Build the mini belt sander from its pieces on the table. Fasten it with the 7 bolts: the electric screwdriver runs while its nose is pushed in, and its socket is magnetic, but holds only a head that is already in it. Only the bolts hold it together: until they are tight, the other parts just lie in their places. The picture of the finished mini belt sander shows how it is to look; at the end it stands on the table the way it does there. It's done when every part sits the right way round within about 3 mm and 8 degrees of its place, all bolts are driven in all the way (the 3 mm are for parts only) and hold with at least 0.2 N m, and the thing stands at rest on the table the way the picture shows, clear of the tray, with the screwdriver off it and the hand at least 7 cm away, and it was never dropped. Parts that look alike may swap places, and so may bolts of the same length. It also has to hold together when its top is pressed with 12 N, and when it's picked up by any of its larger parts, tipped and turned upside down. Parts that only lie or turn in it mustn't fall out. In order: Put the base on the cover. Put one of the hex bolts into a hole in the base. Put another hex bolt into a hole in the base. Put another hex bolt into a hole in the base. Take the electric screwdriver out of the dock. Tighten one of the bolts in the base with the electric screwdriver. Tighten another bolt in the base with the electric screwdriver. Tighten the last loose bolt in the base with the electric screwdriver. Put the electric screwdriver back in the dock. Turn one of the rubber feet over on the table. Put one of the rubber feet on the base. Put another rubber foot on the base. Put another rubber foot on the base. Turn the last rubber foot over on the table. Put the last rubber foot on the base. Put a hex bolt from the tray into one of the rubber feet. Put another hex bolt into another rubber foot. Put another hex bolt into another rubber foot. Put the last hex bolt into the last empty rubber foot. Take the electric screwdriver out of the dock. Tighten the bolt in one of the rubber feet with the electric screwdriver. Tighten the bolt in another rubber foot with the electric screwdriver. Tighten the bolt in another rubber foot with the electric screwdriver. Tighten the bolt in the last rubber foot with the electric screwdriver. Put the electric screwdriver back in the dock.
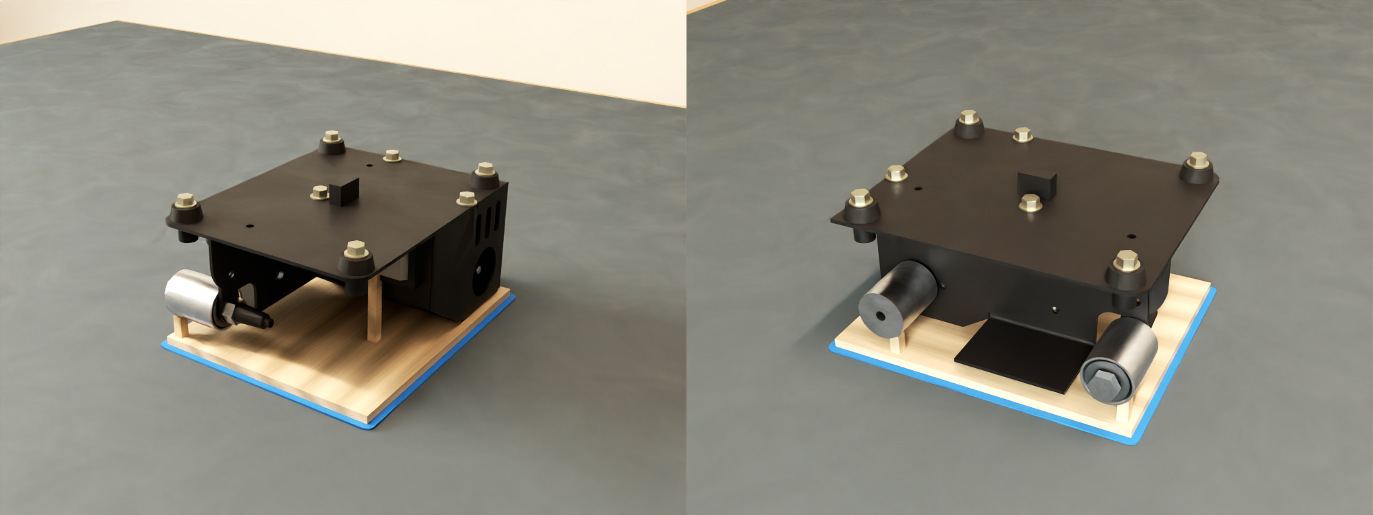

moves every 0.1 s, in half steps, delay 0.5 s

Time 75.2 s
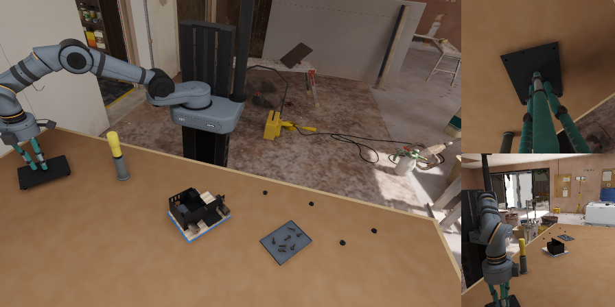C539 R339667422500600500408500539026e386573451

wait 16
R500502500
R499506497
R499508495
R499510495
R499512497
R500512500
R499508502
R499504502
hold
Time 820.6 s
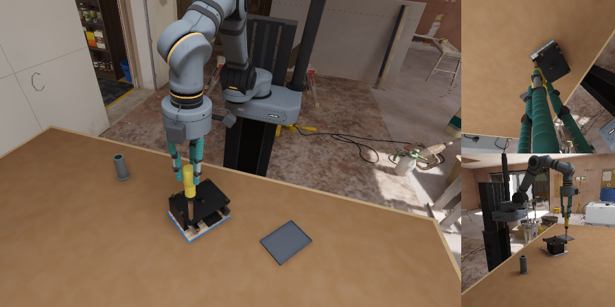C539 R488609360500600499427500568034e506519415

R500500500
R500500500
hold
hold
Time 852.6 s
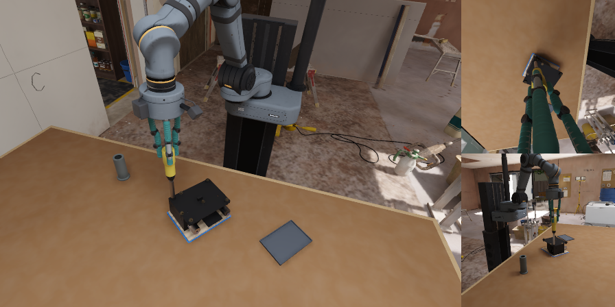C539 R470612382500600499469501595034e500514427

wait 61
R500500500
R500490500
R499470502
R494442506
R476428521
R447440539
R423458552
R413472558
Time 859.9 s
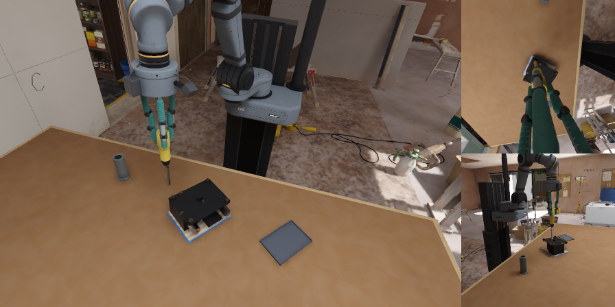C539 R465598386499600499469501595034e500513433

R410498566
R411502564
R412512562
R414528556
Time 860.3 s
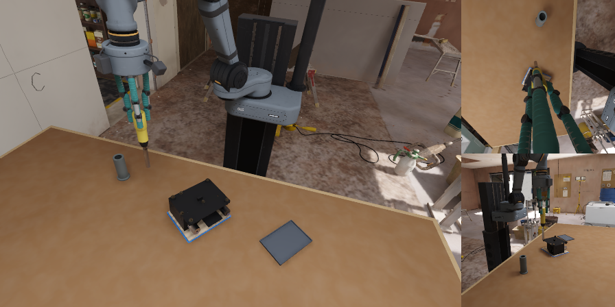C539 R444593401500600499469501595034e487514440

R434550542
R467574520
R494586503
R503584495
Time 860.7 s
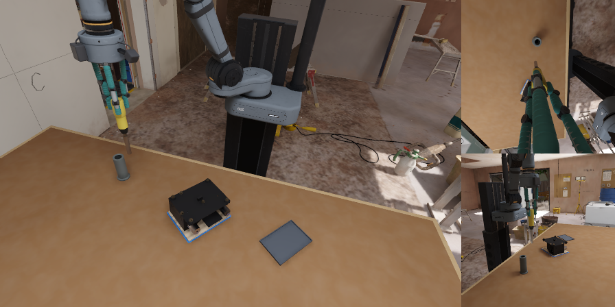C539 R427593413500600499469501595034e477516444

R504572493
R504562498
R504550500
R502538501
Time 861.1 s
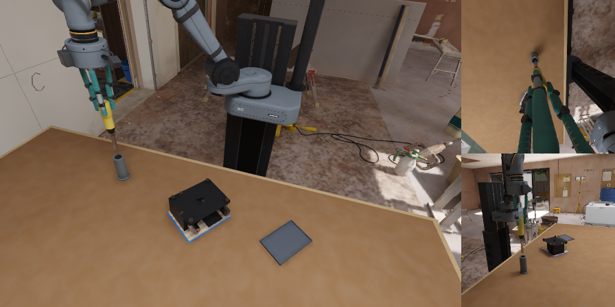C539 R413604423501600499469501595034e466521447

R500526500
R499516502
R502508501
hold
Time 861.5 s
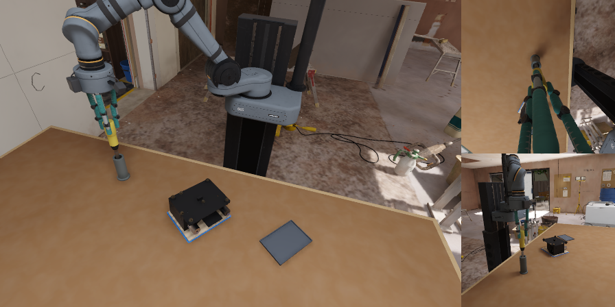C539 R413622422500600499469501595034e463525444

hold
R500498500
hold
hold
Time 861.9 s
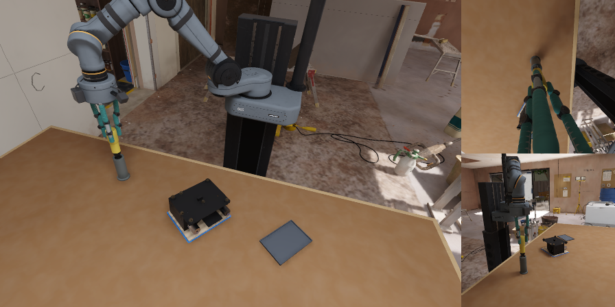C539 R413627423500600499469501595034e461526444

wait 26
R500500500
R500502500
R501502498
R501504498
R502506501
R502506501
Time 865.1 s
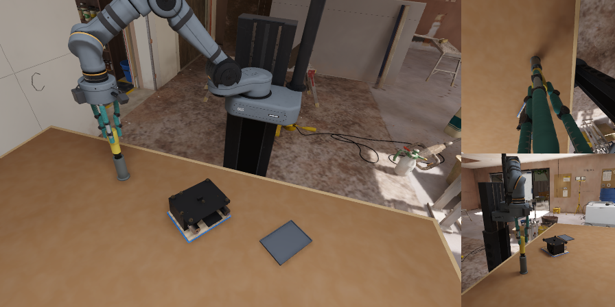C539 R414628422500600499469501595034e461526444

R500506500
R500506500
R500504500
R500502500
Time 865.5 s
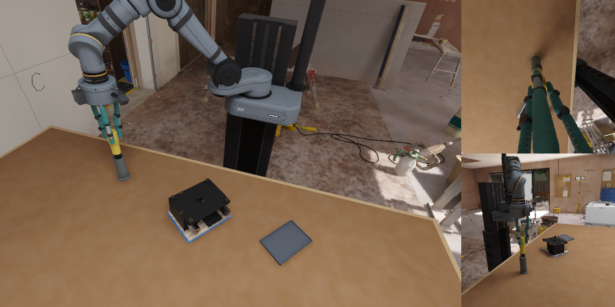C539 R414629422500600499469501595034e461526443

R500502500
hold
R500500500
hold
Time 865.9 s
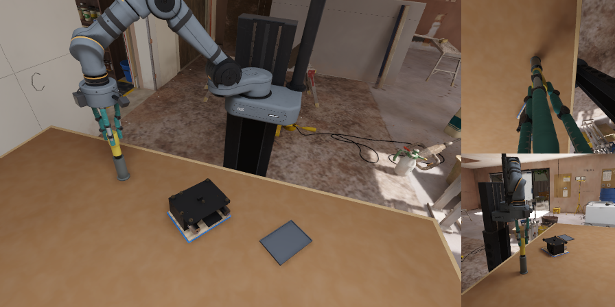C539 R414631422500600499469501595034e461527443

hold
hold
hold
R500500500500500500528
R500502500
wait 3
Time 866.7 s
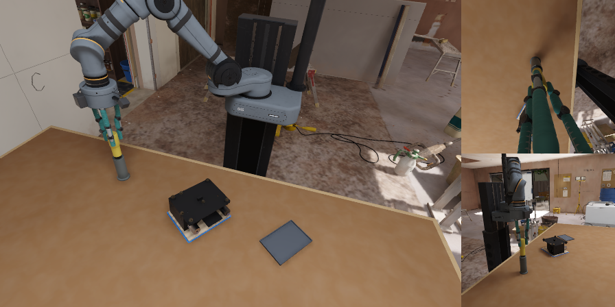C539 R414631422500600499469501595034e460527443

hold
hold
R500494500
R501486498
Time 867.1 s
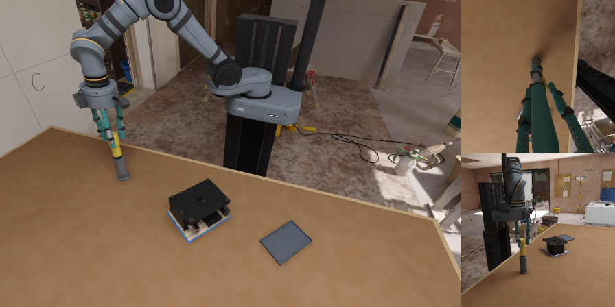C539 R414631422500600499469501595058e460527443

R500470500
R500454500
R500442500
R502440501
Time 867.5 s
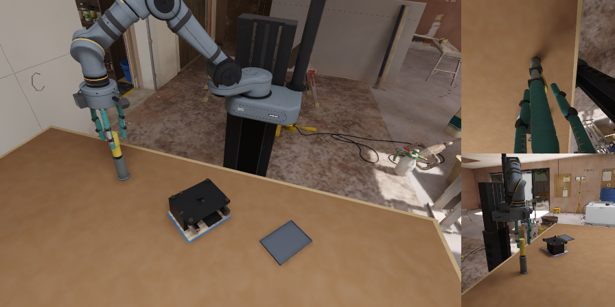C539 R414631422500600499469501595062e460527443

R501444498
R503454499
R500466500
R499478502
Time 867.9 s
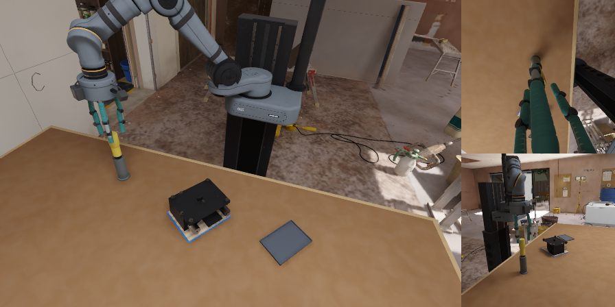C539 R414623422500600499469501595062e462525444

R500488500
hold
R500500500
hold
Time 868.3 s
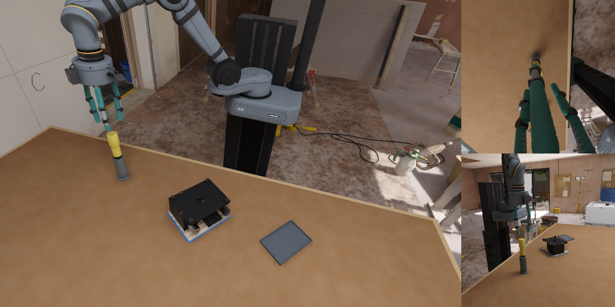C539 R414612422499600499469501595062e466522446

hold
hold
hold
hold
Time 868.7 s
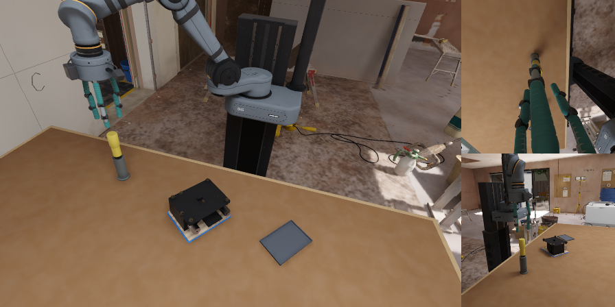C539 R414610422500600499469501595062e466522446

hold
hold
hold
hold
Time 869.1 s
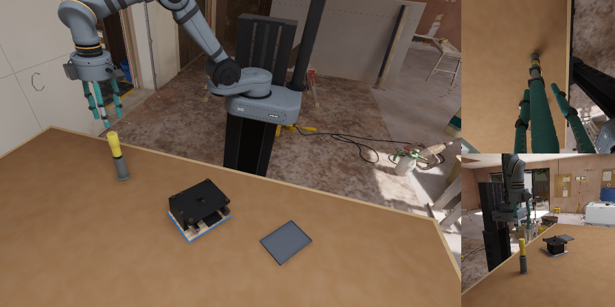C539 R414610422500600499469501595062e466522446

hold
hold
hold
hold
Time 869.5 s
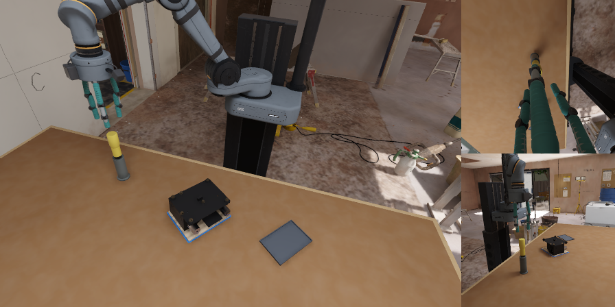C539 R414610422500600499469501595062e466522446

done
